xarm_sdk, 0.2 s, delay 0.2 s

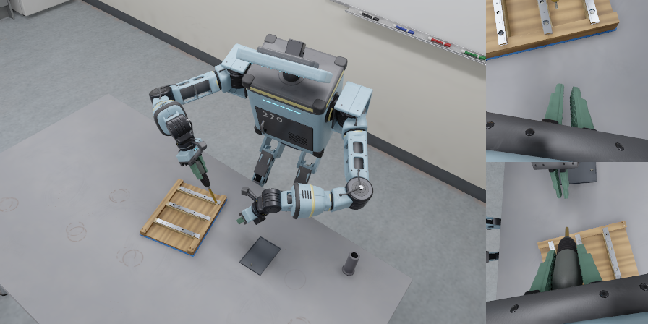R 518 -149 999, -1 46 -89, 100 6 2, 31. L 518 34 838, -1 -51 -86, -94 31 -17, 12. Base. Camera 1515 462 2212, -65 -29 -70, -47 88 7
right.set_servo_cartesian([517.9, -149.5, 998.8, 178.6, -27.5, 93.9])
right.set_gripper_position(237)
left.set_servo_cartesian([518.0, 34.0, 837.6, -168.6, -28.6, -113.6])
left.set_gripper_position(89)
base.move(0.0, 0.0, 0.0)

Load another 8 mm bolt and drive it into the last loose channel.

right.set_servo_cartesian([572.5, -187.5, 991.5, 189.6, -14.4, 56.0])
right.set_gripper_position(0)
left.set_servo_cartesian([576.4, 86.6, 822.7, -167.8, -10.1, -141.6])
left.set_gripper_position(73)
base.move(0.0, -0.1, 0.0)
